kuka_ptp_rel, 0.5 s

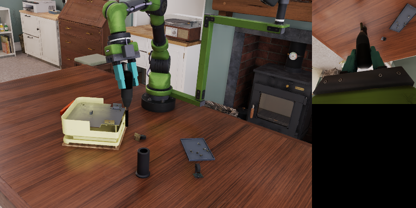R joints -30 23 -13 72 -2 90 -92, 442 238 1045, 6 35 -94, -98 19 1, 37. Camera 1057 870 1362, -70 -59 -40, -66 75 5

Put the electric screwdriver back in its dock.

PTP_REL {A1 -6.02, A2 11.36, A3 1.78, A4 -12.95, A5 -0.11, A6 -2.58, A7 12.95}
GRIP(0.5)
